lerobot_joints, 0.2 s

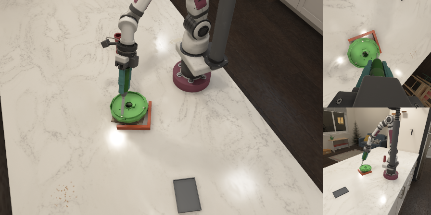R joints -4 6 133 21 32 -158, 328 80 166, 25 24 -94, 72 60 35, 30. Camera 464 763 943, -23 -56 -80, -92 39 -1
{"j1.pos": -4.5, "j2.pos": 5.9, "j3.pos": 133.3, "j4.pos": 20.7, "j5.pos": 31.9, "j6.pos": -157.9, "grip.pos": 37}

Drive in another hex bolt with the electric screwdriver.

{"j1.pos": -8.0, "j2.pos": 3.9, "j3.pos": 131.4, "j4.pos": 7.5, "j5.pos": 38.6, "j6.pos": -145.6, "grip.pos": 0}
